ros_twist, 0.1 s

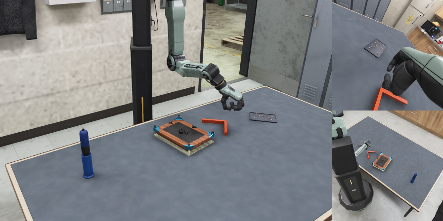R 367 -332 74, 4 4 -100, 97 -25 3, 2, tips 22 41 129, 24 71 131, 8 52 89, -14 48 79. Base. Camera -108 -1847 836, 7 89 -44, 100 -7 1

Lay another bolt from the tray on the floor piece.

twist: {linear: {x: 0.162, y: 0.039, z: -0.007}, angular: {x: 0.05, y: 0.00, z: 0.68}}
gripper: {position: 0.002}
thumb: {thumb_x: 0.000, thumb_y: 0.000, thumb_z: 0.000}
index: {index_x: 0.000, index_y: 0.000, index_z: 0.000}
middle: {middle_x: 0.000, middle_y: 0.000, middle_z: 0.000}
ring: {ring_x: 0.000, ring_y: 0.000, ring_z: 0.000}
cmd_vel: {linear: {x: 0.000, y: 0.000}, angular: {z: 0.00}}
